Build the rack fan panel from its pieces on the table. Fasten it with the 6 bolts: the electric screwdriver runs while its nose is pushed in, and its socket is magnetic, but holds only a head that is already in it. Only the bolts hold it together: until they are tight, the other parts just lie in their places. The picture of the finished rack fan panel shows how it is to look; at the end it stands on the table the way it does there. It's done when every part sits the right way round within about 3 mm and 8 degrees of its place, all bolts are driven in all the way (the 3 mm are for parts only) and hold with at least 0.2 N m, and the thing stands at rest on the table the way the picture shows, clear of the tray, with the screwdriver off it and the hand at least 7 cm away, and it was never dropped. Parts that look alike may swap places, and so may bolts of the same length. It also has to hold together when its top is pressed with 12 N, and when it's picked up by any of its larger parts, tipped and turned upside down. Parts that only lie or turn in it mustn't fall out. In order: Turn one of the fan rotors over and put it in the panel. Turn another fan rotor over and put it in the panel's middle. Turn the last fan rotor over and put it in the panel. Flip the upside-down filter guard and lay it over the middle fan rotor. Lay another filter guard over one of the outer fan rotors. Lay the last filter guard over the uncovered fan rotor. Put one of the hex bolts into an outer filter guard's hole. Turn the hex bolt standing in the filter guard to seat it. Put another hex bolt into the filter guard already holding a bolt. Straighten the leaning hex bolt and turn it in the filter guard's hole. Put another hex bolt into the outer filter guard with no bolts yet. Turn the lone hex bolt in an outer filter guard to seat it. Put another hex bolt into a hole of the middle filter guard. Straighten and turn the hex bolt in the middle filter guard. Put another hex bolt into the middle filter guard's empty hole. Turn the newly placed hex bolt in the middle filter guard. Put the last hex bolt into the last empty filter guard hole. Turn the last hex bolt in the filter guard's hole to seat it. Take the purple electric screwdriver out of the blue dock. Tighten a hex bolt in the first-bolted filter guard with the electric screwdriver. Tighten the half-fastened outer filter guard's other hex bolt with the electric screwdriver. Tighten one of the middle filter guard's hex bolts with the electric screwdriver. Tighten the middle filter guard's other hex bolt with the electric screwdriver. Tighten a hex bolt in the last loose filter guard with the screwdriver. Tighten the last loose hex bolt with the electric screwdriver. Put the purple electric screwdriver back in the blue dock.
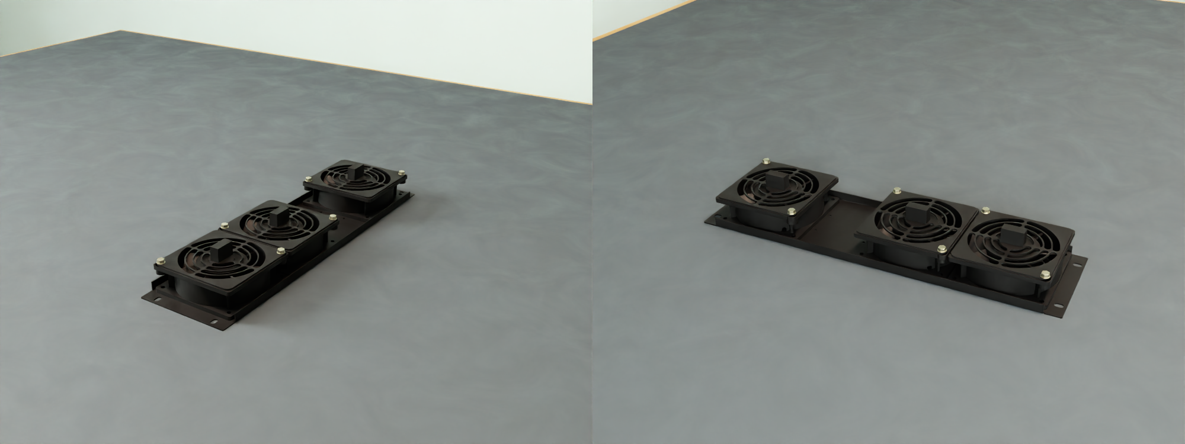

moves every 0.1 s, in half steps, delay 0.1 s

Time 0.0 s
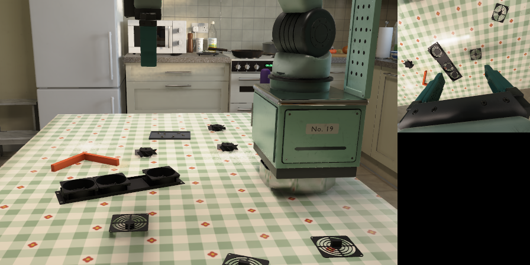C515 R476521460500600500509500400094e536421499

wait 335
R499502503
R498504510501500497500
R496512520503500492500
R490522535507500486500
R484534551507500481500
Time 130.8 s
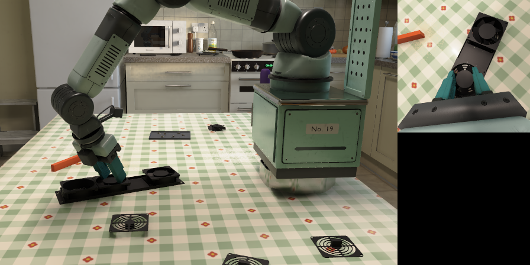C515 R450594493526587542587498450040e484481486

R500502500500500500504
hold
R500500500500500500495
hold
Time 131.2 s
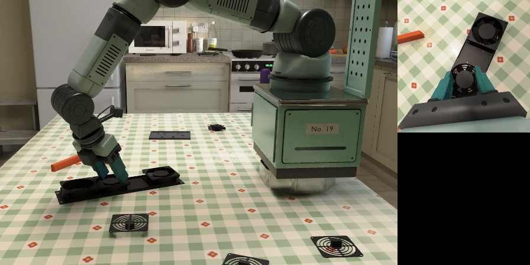C515 R450594493526587543587498451044e484481486

hold
hold
R500496500
R500488500
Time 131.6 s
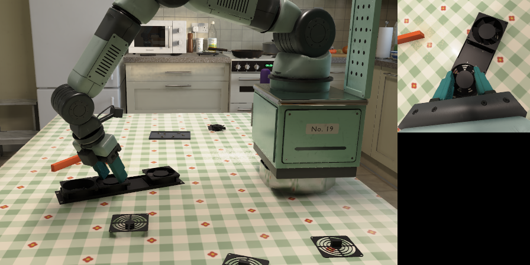C515 R450594493526587542587498450047e484481486

R500478500
R500474500500500500503
R500476500
R500484500
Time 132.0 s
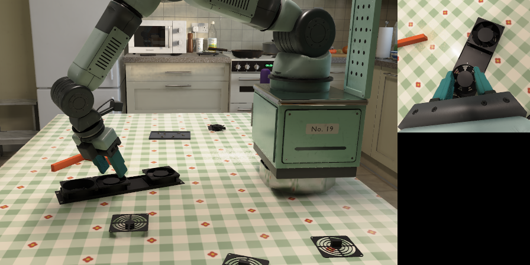C515 R450590493526587542587498450048e485478486

R500494500500500500495
hold
hold
hold
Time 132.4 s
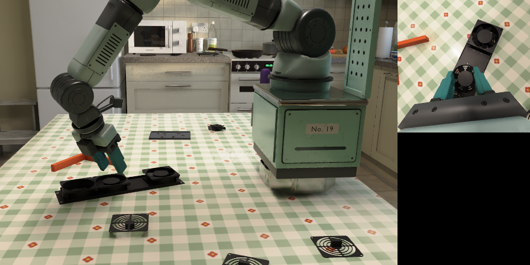C515 R450589493526587542587498450045e485476487

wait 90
R500498504501504502500
R501494513503510507500
R503488525507520515540
R504480542509532524540
R507472563513546534540
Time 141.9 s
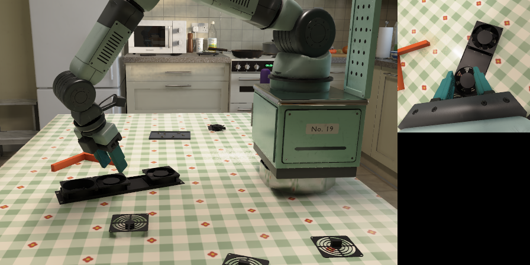C515 R450587497524587543581506441045e487472487

R509464582518560543540
R512460593518568549528
R516460601518572553500
R519464597515572552500
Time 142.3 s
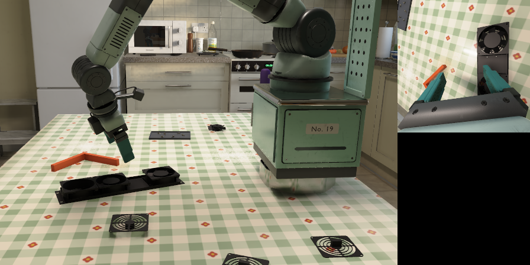C515 R452579515515588544541535416094e493460487

R521468598512574554500
R522470596510572555500
R526474594509570553500
R528478593506570552500
